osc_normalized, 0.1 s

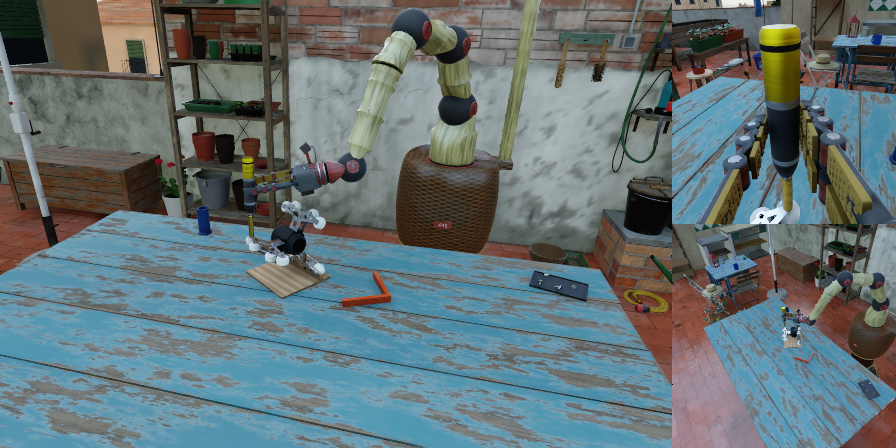R 610 -517 264, 35 -91 -20, -93 -36 1, 30. Base. Camera 1643 -17 664, -89 -22 -41, -25 97 2

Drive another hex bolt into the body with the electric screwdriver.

[0.001, 0.000, -0.003, 0.000, 0.000, 0.000, 1.00, 0.000, 0.000, 0.000]
